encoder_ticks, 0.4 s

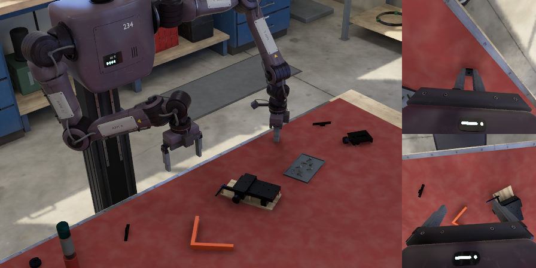R joints 8 -6 -43 105 3 -114 41, 373 51 188, 0 0 -100, 0 100 0, 110. L joints 80 82 -136 86 -34 2 136, 291 538 16, 1 0 -100, -65 76 -1, 16. Torso joints 820. Base. Camera 1607 -727 1263, -68 47 -56, 59 80 -5
2137,1984,1557,3239,2083,749,2511,110,2959,2978,501,3022,1663,2073,3599,16,820,0,0,2048

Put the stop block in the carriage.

2136,1984,1556,3240,2083,748,2511,110,2987,3005,515,3048,1622,2059,3569,0,820,0,0,2048
